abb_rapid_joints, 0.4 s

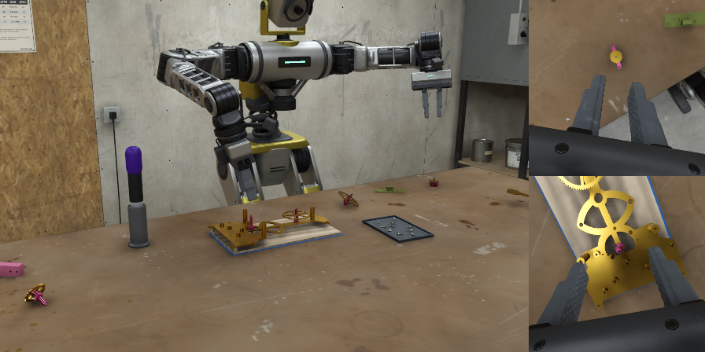R joints 92 50 -105 55 -66 76 -76, 552 -389 113, 6 25 -97, 97 -24 0, 60. L joints 91 72 -79 118 -90 88 -2, 417 289 217, 22 -8 -97, -73 -67 -11, 24. Torso joints 368. Base. Camera 1587 -911 450, -85 46 -25, 48 88 -1
T_ROB_R: MoveAbsJ [91.9,50.4,-105.2,54.9,-66.4,75.5,-75.6], vmax, fine, tool0;
T_ROB_R: g_MoveTo 60.0;
T_ROB_L: MoveAbsJ [90.9,71.6,-79.1,118.0,-90.4,88.2,-1.6], vmax, fine, tool0;
T_ROB_L: g_MoveTo 23.7;
Set_torso [367.6];
Set_base [0.0,0.0,0.0];

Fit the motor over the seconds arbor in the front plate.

T_ROB_R: MoveAbsJ [92.2,50.5,-105.1,55.0,-66.4,75.8,-75.5], vmax, fine, tool0;
T_ROB_L: MoveAbsJ [86.7,65.7,-84.4,109.7,-91.9,87.8,-28.7], vmax, fine, tool0;
Set_torso [364.7];
Set_base [0.0,0.1,0.0];
